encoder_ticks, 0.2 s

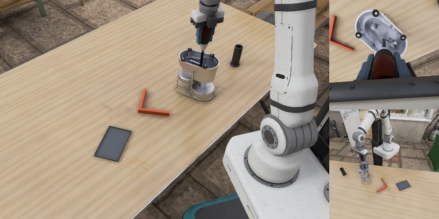R joints 85 19 105 0 56 -1, 104 -495 1047, 0 -1 -100, -99 -11 0, 37. Torso joints 505. Base. Camera 508 372 1679, -19 -65 -74, -96 27 1
3012,2262,3237,2049,2688,2036,37,505,0,0,2048

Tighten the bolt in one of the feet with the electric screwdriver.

3012,2265,3239,2049,2686,2036,0,505,0,0,2048
